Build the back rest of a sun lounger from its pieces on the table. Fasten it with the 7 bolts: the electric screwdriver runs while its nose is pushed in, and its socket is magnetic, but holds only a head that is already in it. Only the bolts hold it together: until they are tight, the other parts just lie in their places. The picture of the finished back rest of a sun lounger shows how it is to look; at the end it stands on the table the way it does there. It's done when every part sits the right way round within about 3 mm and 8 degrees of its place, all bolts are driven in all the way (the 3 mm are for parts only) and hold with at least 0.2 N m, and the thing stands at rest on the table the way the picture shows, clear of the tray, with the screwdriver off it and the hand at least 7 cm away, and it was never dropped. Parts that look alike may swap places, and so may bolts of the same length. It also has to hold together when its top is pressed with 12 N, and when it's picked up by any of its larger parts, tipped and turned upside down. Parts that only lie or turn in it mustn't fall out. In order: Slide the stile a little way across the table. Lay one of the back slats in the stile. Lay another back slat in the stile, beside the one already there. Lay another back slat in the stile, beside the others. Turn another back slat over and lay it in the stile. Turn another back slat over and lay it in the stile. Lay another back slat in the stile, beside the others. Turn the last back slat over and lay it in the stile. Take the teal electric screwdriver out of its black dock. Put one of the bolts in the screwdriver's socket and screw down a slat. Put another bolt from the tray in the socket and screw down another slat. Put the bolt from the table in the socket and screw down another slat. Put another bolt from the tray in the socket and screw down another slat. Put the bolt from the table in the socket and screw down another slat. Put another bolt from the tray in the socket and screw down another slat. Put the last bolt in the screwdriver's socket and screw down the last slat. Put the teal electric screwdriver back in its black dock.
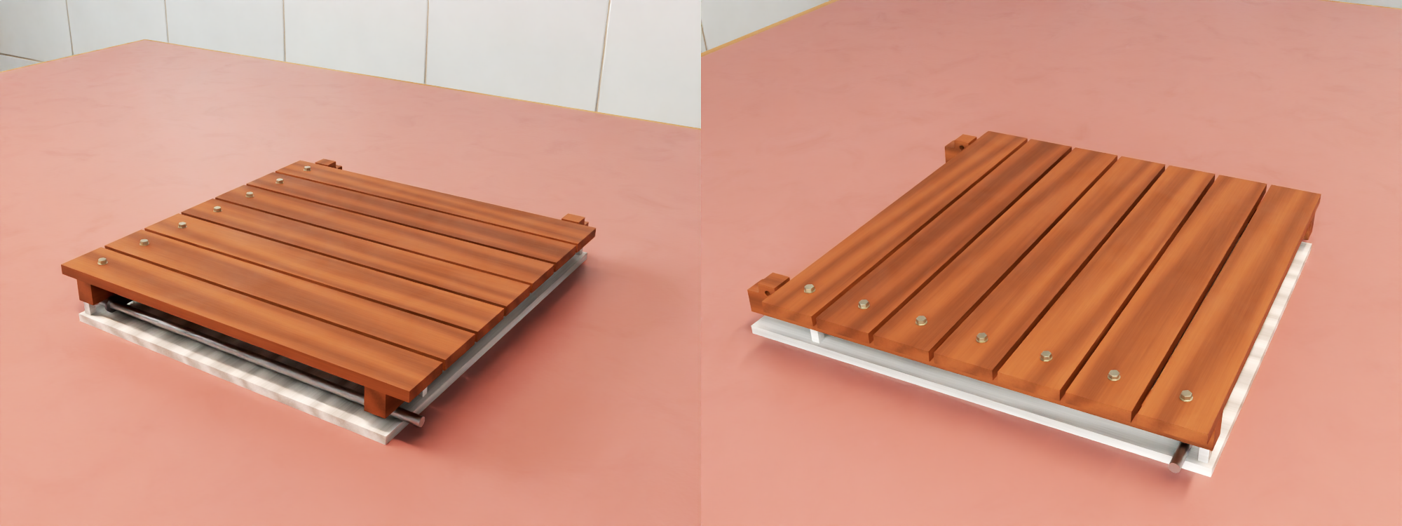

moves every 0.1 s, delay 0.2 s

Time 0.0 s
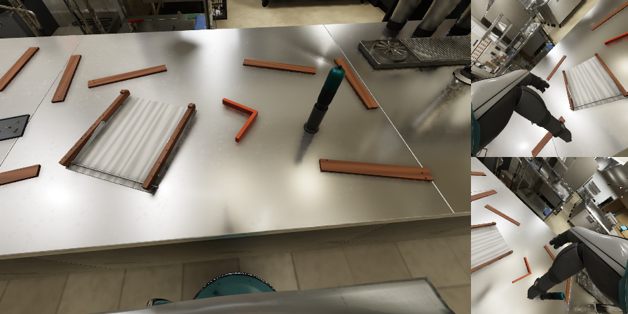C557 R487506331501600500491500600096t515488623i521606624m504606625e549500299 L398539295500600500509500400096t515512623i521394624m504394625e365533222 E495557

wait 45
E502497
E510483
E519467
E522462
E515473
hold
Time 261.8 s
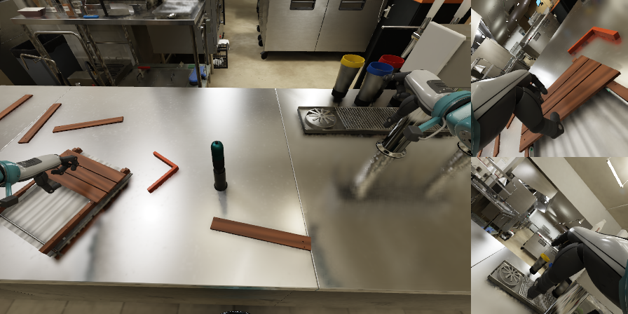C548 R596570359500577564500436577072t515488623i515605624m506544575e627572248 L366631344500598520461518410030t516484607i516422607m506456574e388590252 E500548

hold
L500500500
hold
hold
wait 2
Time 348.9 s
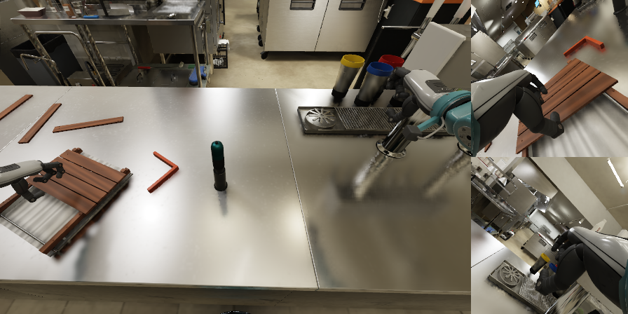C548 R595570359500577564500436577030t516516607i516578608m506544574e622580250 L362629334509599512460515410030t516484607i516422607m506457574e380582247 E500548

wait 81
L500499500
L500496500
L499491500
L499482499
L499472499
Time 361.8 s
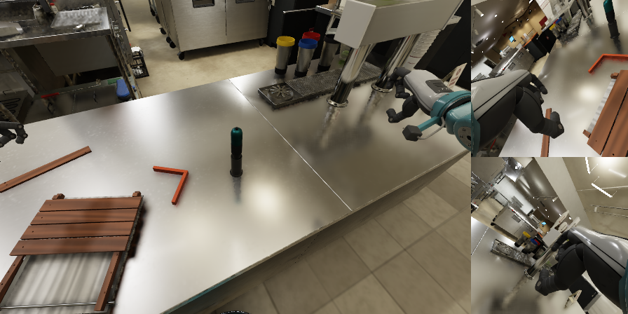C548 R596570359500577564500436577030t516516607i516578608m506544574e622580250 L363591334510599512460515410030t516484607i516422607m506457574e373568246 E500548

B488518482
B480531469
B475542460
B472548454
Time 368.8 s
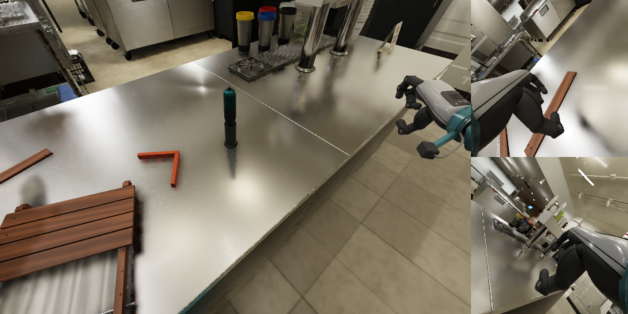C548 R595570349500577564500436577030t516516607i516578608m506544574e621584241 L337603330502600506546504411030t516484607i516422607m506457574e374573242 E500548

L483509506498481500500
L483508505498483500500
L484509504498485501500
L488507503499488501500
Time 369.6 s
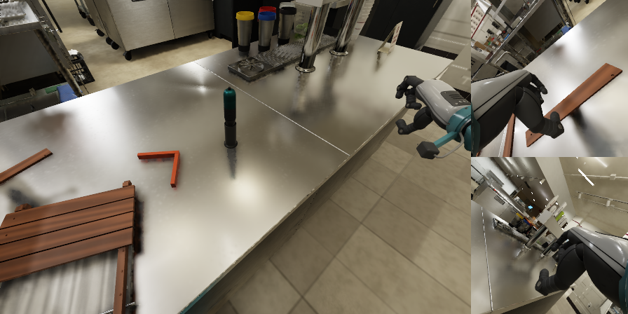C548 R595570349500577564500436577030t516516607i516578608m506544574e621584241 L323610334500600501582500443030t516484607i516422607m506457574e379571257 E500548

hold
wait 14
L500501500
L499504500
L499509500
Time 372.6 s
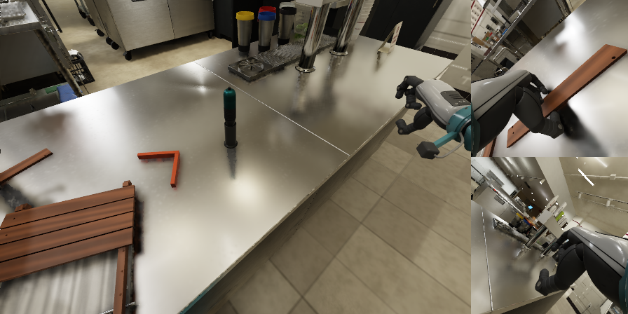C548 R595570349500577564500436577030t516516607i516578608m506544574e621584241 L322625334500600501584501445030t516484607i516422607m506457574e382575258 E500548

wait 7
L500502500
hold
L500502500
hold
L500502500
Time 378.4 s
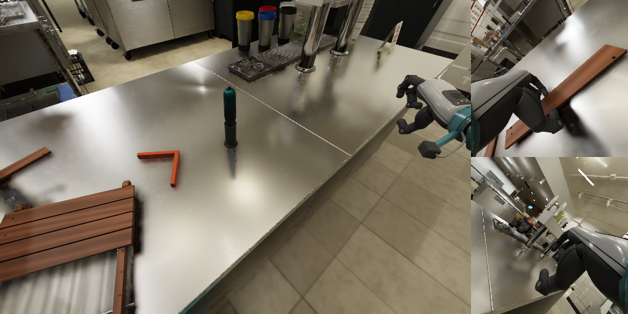C548 R595570348500577564500436577030t516516607i516578608m506544574e621584241 L322622334500600501584500445020t517478607i517430608m506455563e382576258 E500548

L500458501
L500458501
L500462501
L500467501
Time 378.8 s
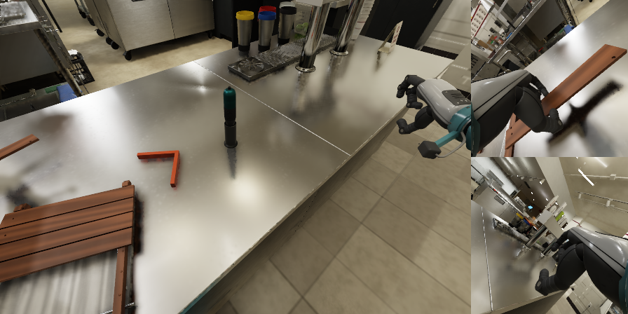C548 R595570349500577564500436577030t516516607i516578608m506544574e621584241 L322607334500600501584501445020t517478607i517430608m506455563e380572258 E500548

L500476500
L500485499
L500492499
hold
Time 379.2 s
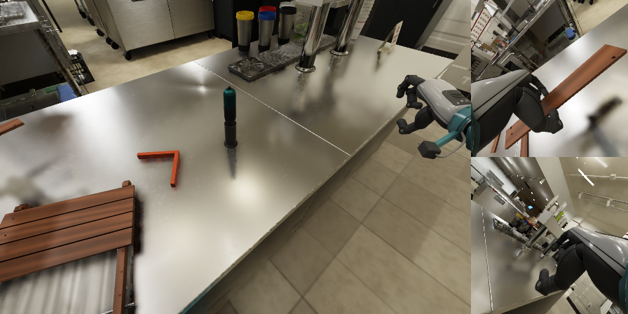C548 R595570349500577564500436577030t516516607i516578608m506544574e621584241 L322593334500600501583501445020t517478607i517430608m506455563e378566260 E500548

hold
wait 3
Lt500490496
hold
hold
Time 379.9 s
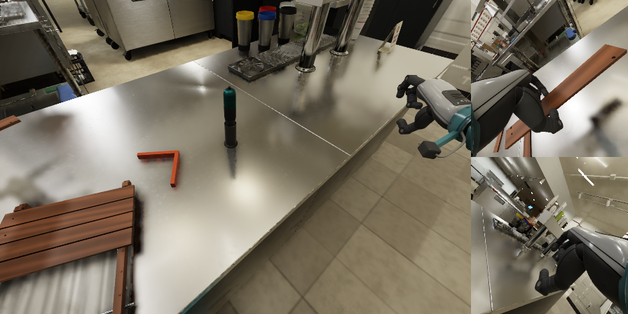C548 R595570349500577564500436577030t516516607i516578608m506544574e621584241 L322591334500600501583501445020t517478607i517430608m506455563e378566261 E500548

hold
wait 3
R500496499 L500496499
R500488499e498492499 L500489499e502490500
R500479499501500500500e496484499 L500480499e504480500
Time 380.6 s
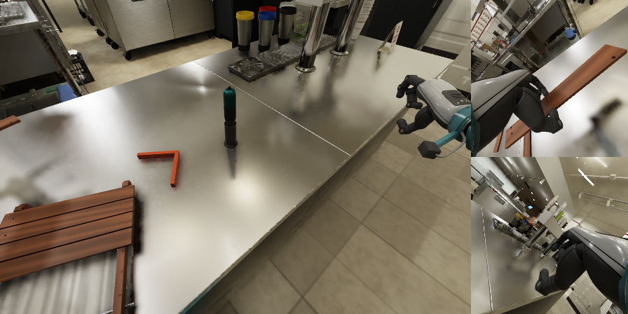C548 R595570349500577564500436577030t516516607i516578608m506544574e621584241 L322591334500600501583501445020t517478607i517430608m506455563e378566261 E500548

R500473498e495477498 L499473499e506471501
R500472499e495473498 L500471499500500500500e507467501
R500470501e494469498 L500470500e508464501
R500470501e493468497 L500470500e509462501
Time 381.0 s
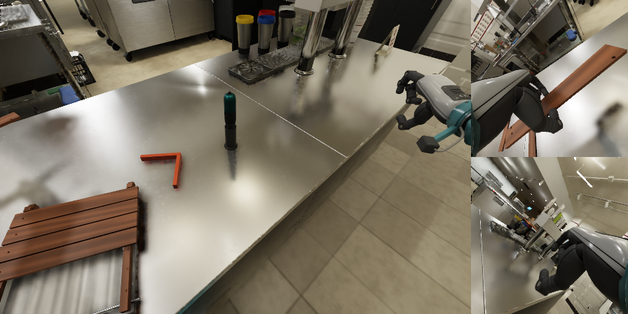C548 R595568351500576565500435576030t516516607i516578608m506544574e620584244 L322589337500600501583501445020t517478607i517430608m506455563e379564264 E500548

R501472500e491469496 L500472500e510462501
R500477500e490472495 L501477500e510465501
R500484501e490478495 L501484501e510472501
R500492502499500500500e490486496 L500492501500500501500e509482502
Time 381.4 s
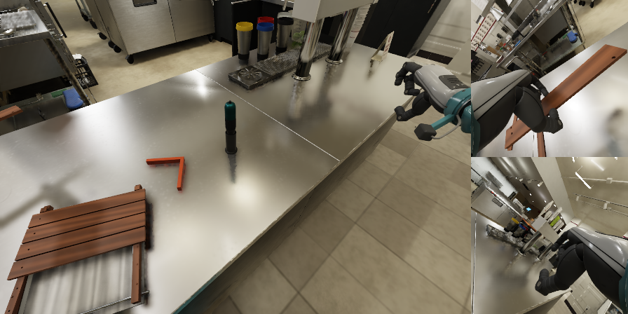C548 R595566356500576565500435576030t516516607i516578608m506544574e620583249 L322587341500600501584500445020t517478607i517430608m506455563e381561270 E500548

hold
hold
hold
hold
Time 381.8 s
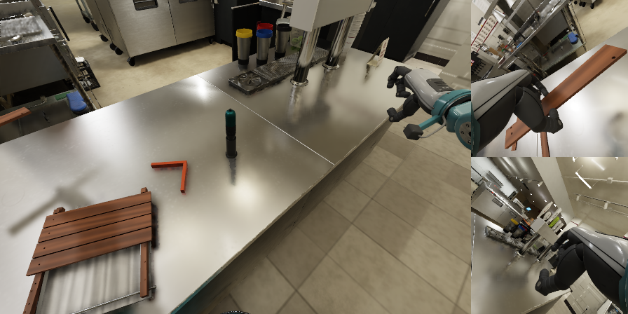C548 R595570360500577564500436577030t516516607i516578608m506544574e617585251 L322591345500600501583501445020t517478607i517430608m506455563e384561274 E500548

hold
hold
R500500500 L500500500
hold
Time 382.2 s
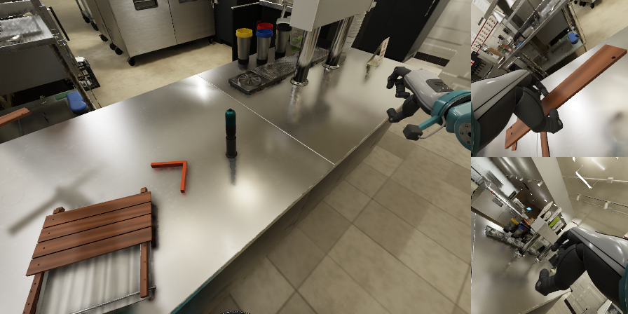C548 R595570359500577564500436577030t516516607i516578608m506544574e617586251 L322591345500600501584501445020t517478607i517430608m506455563e384562274 E500548

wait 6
B500500501
B500501506
B499504517
B497507530
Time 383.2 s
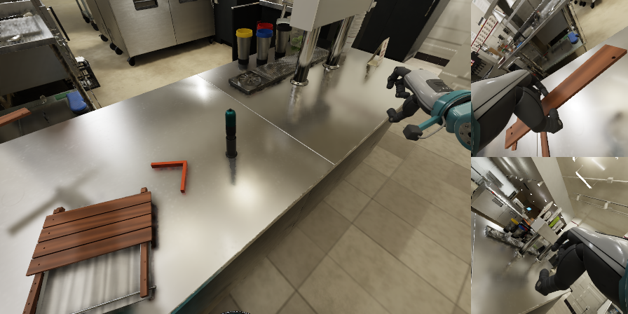C548 R595570359500577564500436577030t516516607i516578608m506544574e617586251 L322591345500600501584501445020t517478607i517430608m506455563e383562274 E500548

B496510541
B495512551
B494513559
B493515566
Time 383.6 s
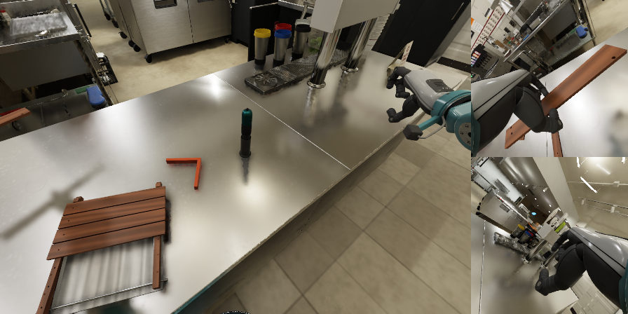C548 R595570359500577564500436577030t516516607i516578608m506544574e617586251 L322591345499600501584501445020t517478607i517430608m506455563e383562274 E500548

B493516571
B493517574
Lt499491497 B492517575
B492517573
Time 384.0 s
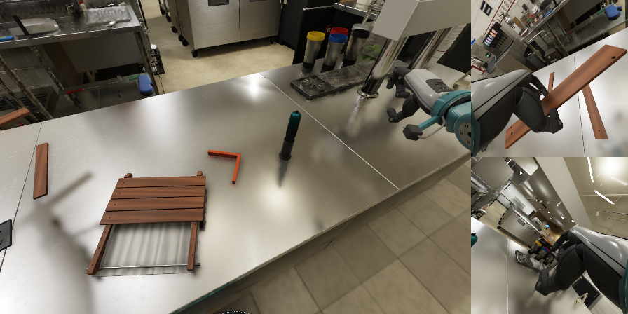C548 R595570359500577564500436577030t516516607i516578608m506544574e617586251 L322591345500600501584501445020t517478607i517430608m506455563e383562274 E500548

B493516570
B494514565
B494513558
Lt501491497 B495511549
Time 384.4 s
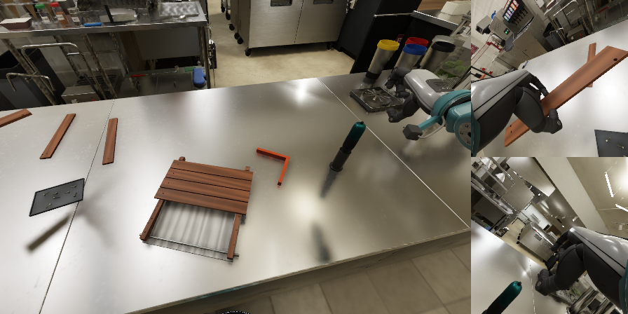C548 R595570359501577564500436577030t516516607i516578608m506544574e617586252 L322591345500600501584501445020t516477607i517430608m506455563e384562274 E500548

B496509539
B498506528
B499503516
hold
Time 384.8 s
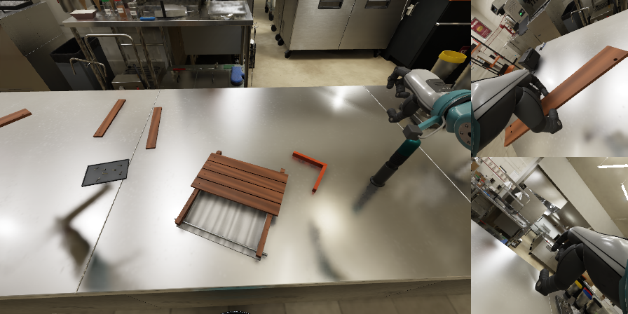C548 R596570359501577564500436577030t516516607i516578608m506544574e616586253 L322591345500600501584501445020t516477607i517430608m506455563e383562272 E500548

hold
hold
hold
L500500500
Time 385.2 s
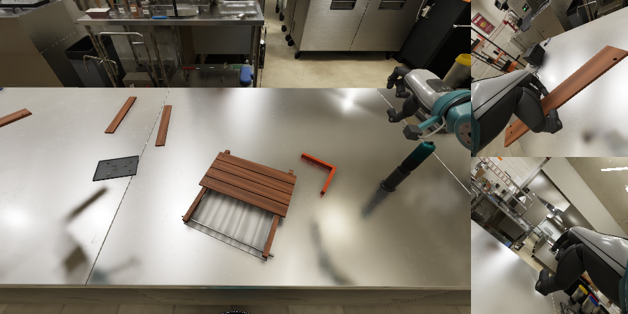C548 R595570359500577564500436577030t516516607i516578608m506544574e617586251 L322591345500600501584501445020t516477607i517430608m506455563e383562274 E500548

hold
R500500500
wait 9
R499500500 L502500500
R496500498499499502500 L506499500501501498500
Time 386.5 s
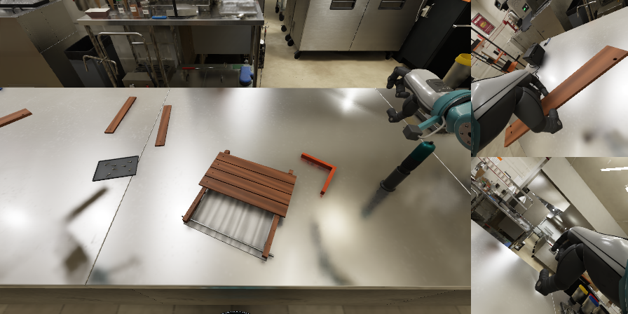C548 R595570359500577564500436577030t516516607i516578608m506544574e617586251 L322591345500600501584501445020t516477607i517430608m506455563e384562274 E500548

R491501496498498505500 L513499499502502497500
R484502494497497509500 L522499497503503495500
R477503493496496512500 L531499497504504492500
R472504492495495515500 L539498497505505490500
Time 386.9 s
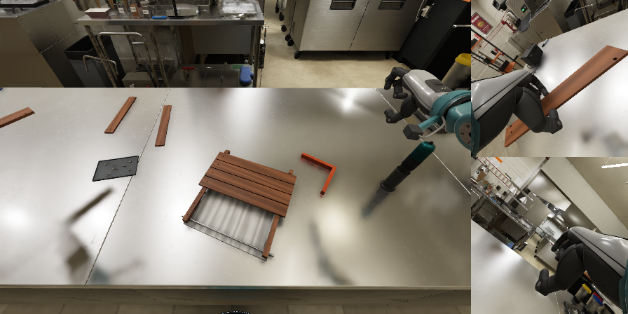C548 R592570358495578562502438578030t516516607i516578608m506544574e617586251 L326591344502600503582500443020t516477607i517430608m506455563e383564272 E500548

R469504491494494516500 L545498496505506488500
R468504490494493517500 L549499494506507487500
R468504490494493517500 L549500494506507487500
R468504489494494517500 L548500495506506488500
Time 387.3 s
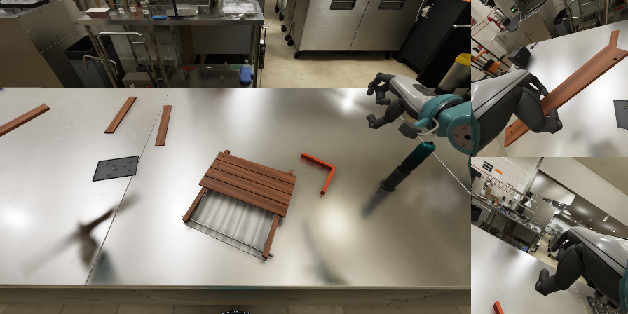C548 R579572354474579555508445583030t516516607i516578608m506544574e614589252 L344590343517598509577492437020t516477607i517430608m506455563e385574267 E500548

R468504489493494517500 L547500496505506488500
R468505489493494518500 L549500495505506488500
R467505489494493518500 L549500495506507487500
R467506489494493517500 L548499495506507487500t501491497
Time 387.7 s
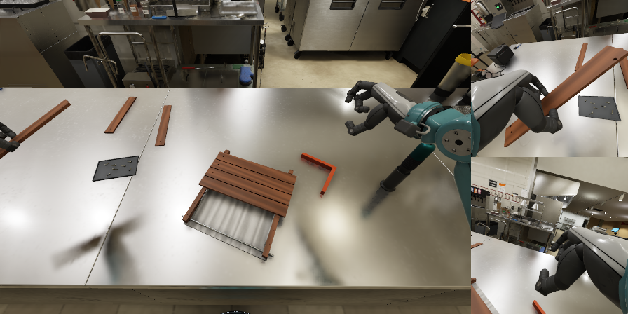C548 R565573349450574545513456589030t516516607i516578608m506544574e609593253 L365590341534593515569486429020t516477607i517430608m506455563e390584264 E500548

R467506489494494517500 L547499495506506488500
R468506490494494516500 L548499496506506488500e515517493
R469505491495494516500 L549500496506507488500e513516490
R468505490495494516500 L549500497506507488500e511514487
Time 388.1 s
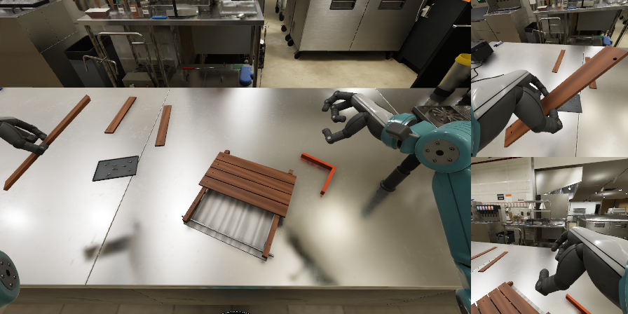C548 R550576344429562533515468593030t516516607i516578608m506544574e603598252 L386589339551584520560482422020t516477607i517430608m506455563e398593262 E500548

R467505489494494517500 L549500497506507487500e513514488
R467504489494494517500 L548500496506507487500
R467505489494494517500 L547500497506506488500
R467505490494494517500 L547499497506506488500
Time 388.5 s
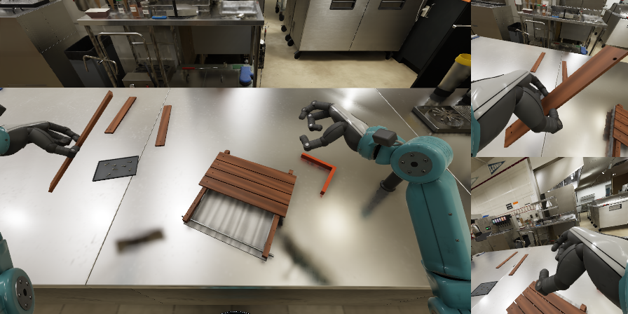C548 R535577339413545521513479597030t516516607i516578608m506544574e595604251 L407589337567572521548480415020t516477607i517430608m506455563e403599257 E500548

R466505490494494517500 L549500496506507488500
R465506489494494517500 L549500497506507488500
R466506489494494517500 L549501497506506488500e524512488
R471506490495494515500 L548501496506506488500e515510483
